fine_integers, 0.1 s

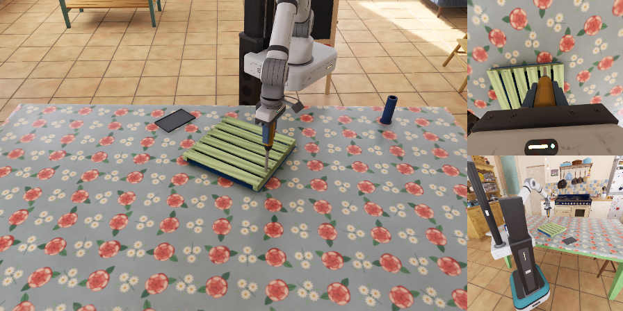R 366 -546 949, -1 -1 -100, 21 -98 0, 29. Base. Camera 957 -1316 1672, -54 55 -64, 72 69 0
36620,-54618,94862,31204,3257,-176,2863,0,0,0

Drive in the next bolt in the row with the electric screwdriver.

36556,-54552,94372,31229,3291,-88,879,7,-9,5
